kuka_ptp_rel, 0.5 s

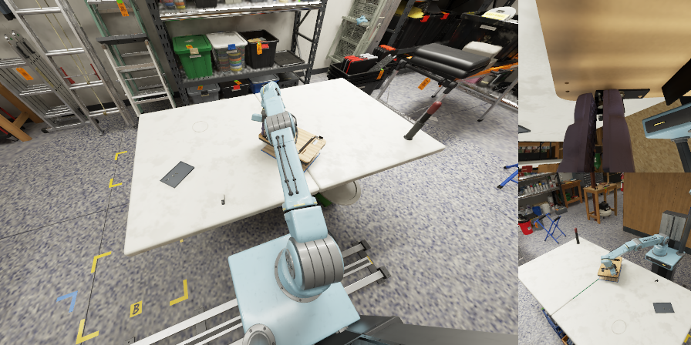R joints 9 71 -17 33 -21 128 155, 690 -119 115, -36 26 -90, -62 -78 2, 7. Torso joints 479. Base. Camera 11 159 700, 59 -21 -78, -34 -94 0

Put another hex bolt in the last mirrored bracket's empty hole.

PTP_REL {A1 0.03, A2 0.05, A3 0.11, A4 -0.21, A5 -0.21, A6 0.22, A7 -0.03}
GRIP(8.2)
SET_torso({t1 7.6})
